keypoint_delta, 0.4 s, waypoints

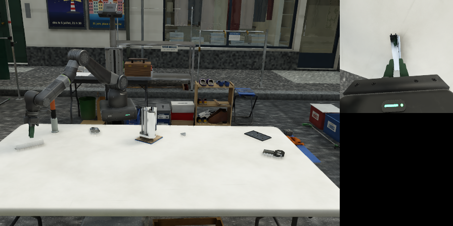R -788 690 1657, -15 99 -5, 59 4 -81, 14. Base. Camera 1518, 1 31 95, 100 -2 0

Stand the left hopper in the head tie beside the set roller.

R610508557406452456406460457 B500500500
